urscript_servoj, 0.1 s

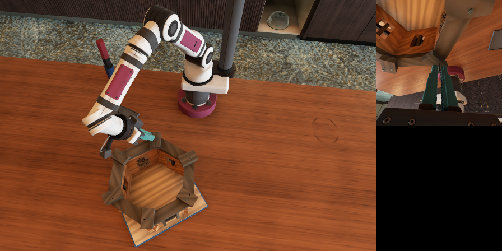R joints 27 33 86 -29 110 155, 309 -127 207, -37 31 -87, -63 -78 -1, 6. Camera 707 46 936, -53 -6 -85, -12 99 0
servoj([0.4704, 0.5725, 1.4948, -0.5077, 1.9139, 2.6977])
rq_move(236)

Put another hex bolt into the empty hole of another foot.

servoj([0.4707, 0.5738, 1.4965, -0.5055, 1.9099, 2.6995])
rq_move(255)
